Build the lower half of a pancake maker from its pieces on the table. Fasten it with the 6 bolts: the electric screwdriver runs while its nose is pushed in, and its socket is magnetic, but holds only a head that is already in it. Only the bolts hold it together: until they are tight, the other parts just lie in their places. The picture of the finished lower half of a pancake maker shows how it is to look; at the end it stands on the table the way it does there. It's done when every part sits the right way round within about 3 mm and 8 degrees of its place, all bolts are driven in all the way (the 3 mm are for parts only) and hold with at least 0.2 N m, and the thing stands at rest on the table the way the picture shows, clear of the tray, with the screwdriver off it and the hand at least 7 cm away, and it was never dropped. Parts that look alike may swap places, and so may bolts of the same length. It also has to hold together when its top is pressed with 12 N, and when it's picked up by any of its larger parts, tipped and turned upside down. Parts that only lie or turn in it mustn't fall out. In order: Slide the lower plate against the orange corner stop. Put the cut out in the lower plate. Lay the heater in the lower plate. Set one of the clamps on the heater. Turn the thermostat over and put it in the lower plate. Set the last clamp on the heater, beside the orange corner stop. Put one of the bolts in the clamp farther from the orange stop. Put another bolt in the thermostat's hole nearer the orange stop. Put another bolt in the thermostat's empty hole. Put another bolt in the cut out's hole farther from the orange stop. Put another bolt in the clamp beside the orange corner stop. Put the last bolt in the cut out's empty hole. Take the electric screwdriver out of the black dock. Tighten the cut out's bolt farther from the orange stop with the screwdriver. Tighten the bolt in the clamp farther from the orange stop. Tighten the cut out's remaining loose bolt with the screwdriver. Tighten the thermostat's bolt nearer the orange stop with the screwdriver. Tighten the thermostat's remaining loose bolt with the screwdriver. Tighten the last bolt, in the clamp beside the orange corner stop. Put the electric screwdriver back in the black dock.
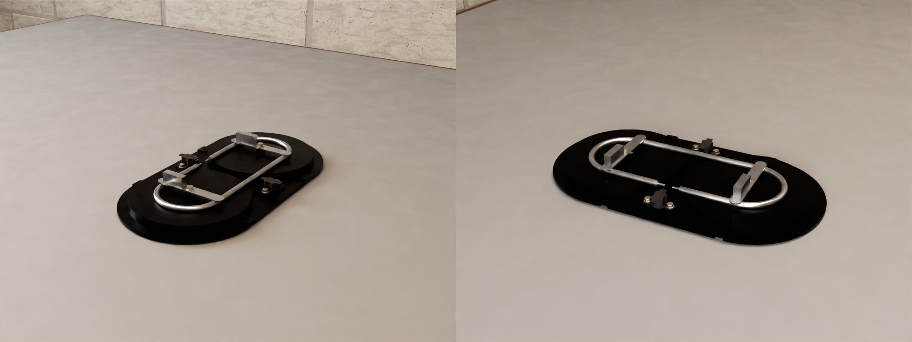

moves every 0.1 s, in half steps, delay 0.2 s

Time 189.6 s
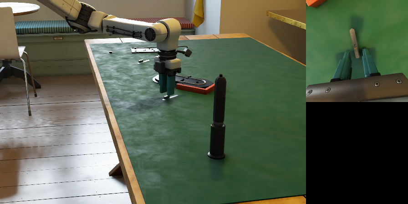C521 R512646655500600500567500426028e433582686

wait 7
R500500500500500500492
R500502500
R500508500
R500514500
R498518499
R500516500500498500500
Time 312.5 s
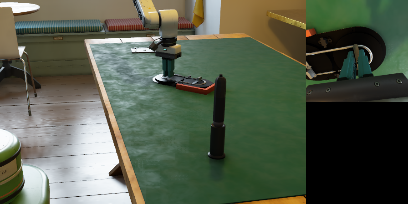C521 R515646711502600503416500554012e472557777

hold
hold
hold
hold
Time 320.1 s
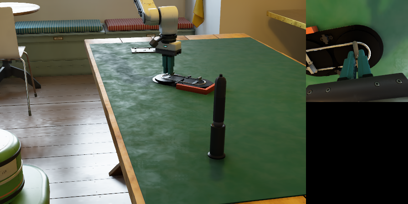C521 R515642712502600503414500551011e472555778

R489462584495442502500
R488468596493434502500
R489470599493430502500e417498558
R488474603494428500500
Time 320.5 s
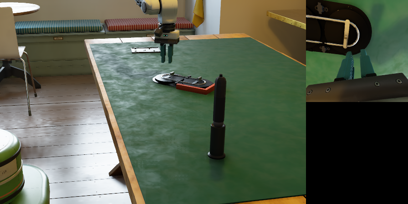C521 R513634729500600499401500512019e458550791

R489478605494428500500
R489486605494428500500
R489494605494428498500
R490500603495428496500
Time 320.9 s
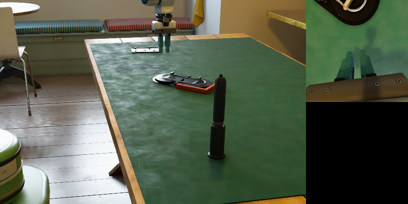C521 R511629750502600495408500461019e440550800

R492498602495428496500
R493498600497430497500e434518511
R490498603498430495500
R488500603498428495500
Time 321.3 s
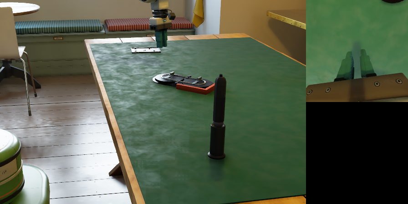C521 R509629769507600494435500424019e428552804

R489502601498428493500
R489502599500428494500
R488504598500428494500
R488510598500428494500
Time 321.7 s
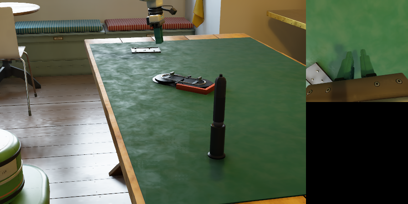C521 R506629790514599497481500402019e416556805

R488518598500430494500
R489524599503430493500
R489530599505428493500
R491536595504430495500
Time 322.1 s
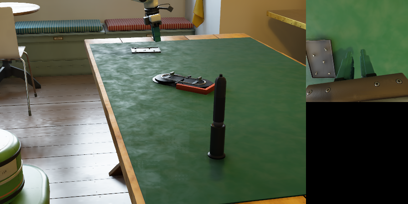C521 R503632811517598505532499405019e409560804

R495540590504436495500
R496540576506448496500
R495540556505460498500
R498534533503476499500
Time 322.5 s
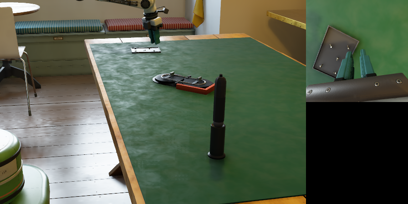C521 R501641832515597517575500434019e411568801

R501526515503490499500
R502514505
hold
R501500498500500500500
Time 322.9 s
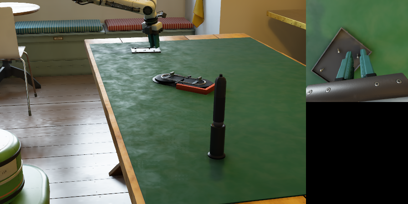C521 R501646837514597520582500443019e413571800

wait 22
R500500500500500500497
R500500500500500500509
R500500500500498500500
R499500502
R499502502500498500500
R500502500500498500497
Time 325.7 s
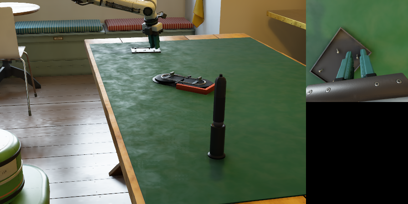C521 R501647837514597520583500444019e413571799

R501502498
R500502500500498500500
R500504500
R500508500500498500500
